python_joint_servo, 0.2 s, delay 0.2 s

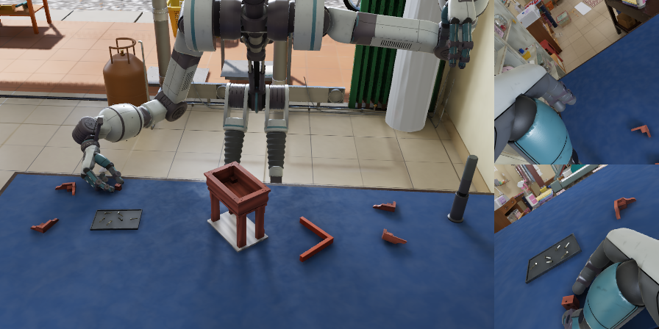R joints 5 16 41 112 81 -68 12, 475 -459 777, 31 80 -51, 92 -39 -6, 13, tips 22 34 153, 23 82 155, 9 54 93. L joints 41 81 34 114 87 -103 20, 505 555 1299, -1 1 -100, -100 0 1, 119, tips 21 14 152, 30 -130 154, 6 -130 154. Torso joints 436. Base. Camera 1868 103 1803, -83 -6 -55, -7 100 0
right.servo_j([0.081, 0.288, 0.722, 1.962, 1.420, -1.182, 0.206])
right.gripper.move(0.013)
right.move_thumb(0.022, 0.034, 0.153)
right.move_index(0.023, 0.082, 0.155)
right.move_middle(0.009, 0.054, 0.093)
left.servo_j([0.721, 1.419, 0.591, 1.992, 1.518, -1.797, 0.343])
left.gripper.move(0.119)
left.move_thumb(0.021, 0.014, 0.152)
left.move_index(0.030, -0.130, 0.154)
left.move_middle(0.006, -0.130, 0.154)
torso.move(0.436)
base.move(0.000, 0.000, 0.000)

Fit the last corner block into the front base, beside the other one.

right.servo_j([0.081, 0.279, 0.714, 1.968, 1.410, -1.175, 0.207])
right.gripper.move(0.009)
right.move_thumb(0.022, 0.038, 0.153)
right.move_index(0.024, 0.077, 0.155)
